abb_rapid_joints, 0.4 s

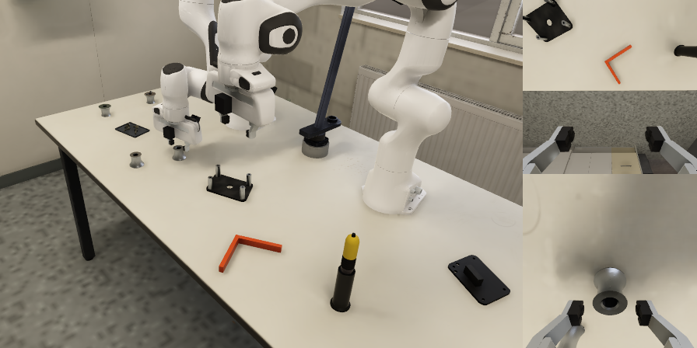R joints 8 12 4 159 -5 9 3, 423 -274 53, -1 0 -100, -23 97 0, 58. L joints 9 -5 5 119 0 66 14, 571 229 367, 0 0 -100, 0 100 0, 80. Camera 1164 945 818, -58 -62 -53, -74 67 4
T_ROB_R: MoveAbsJ [8.5,11.7,3.6,159.2,-4.7,9.4,3.3], vmax, fine, tool0;
T_ROB_R: g_MoveTo 58.0;
T_ROB_L: MoveAbsJ [8.9,-5.0,5.3,119.1,0.5,65.9,14.0], vmax, fine, tool0;
T_ROB_L: g_MoveTo 80.0;

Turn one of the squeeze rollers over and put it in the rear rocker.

T_ROB_R: MoveAbsJ [9.4,14.9,2.4,158.7,-5.8,6.2,4.1], vmax, fine, tool0;
T_ROB_R: g_MoveTo 18.0;
